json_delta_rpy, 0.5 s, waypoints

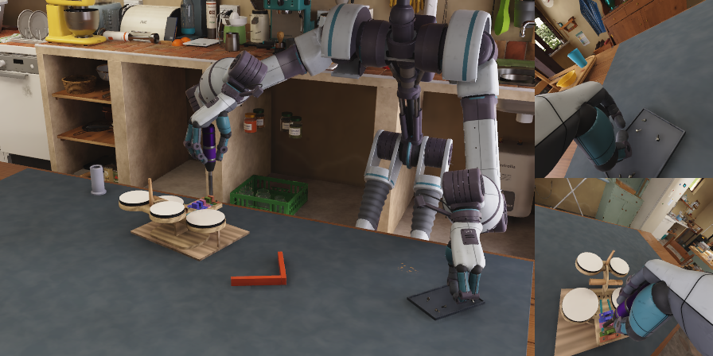R 643 -370 981, 1 1 -100, 69 -73 0, 25, tips 21 35 153, 34 78 154, 9 82 154. L 753 330 789, 4 -2 -100, -88 -47 -3, 0, tips 24 -45 133, 27 -72 135, 8 -54 93. Base. Camera 2017 472 1547, -84 -41 -37, -44 90 0

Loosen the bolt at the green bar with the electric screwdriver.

{"right": {"position": {"x": -7.2, "y": 0.4, "z": -11.0}, "rotation": {"roll": 0.0, "pitch": 0.3, "yaw": 3.4}, "grip": 0.08, "thumb": {"thumb_x": 1.9, "thumb_y": 23.4, "thumb_z": -7.0}, "index": {"index_x": -2.4, "index_y": -9.5, "index_z": -2.9}, "middle": {"middle_x": -0.4, "middle_y": -12.5, "middle_z": -5.0}}, "left": {"position": {"x": -0.1, "y": 0.3, "z": 0.1}, "thumb": {"thumb_x": 0.1, "thumb_y": -0.4, "thumb_z": -0.4}, "index": {"index_x": 0.0, "index_y": 0.7, "index_z": 0.2}, "middle": {"middle_x": 0.5, "middle_y": -0.6, "middle_z": 0.2}}, "base": {"forward": -0.2, "left": 0.0, "turn_left": 0.0}}
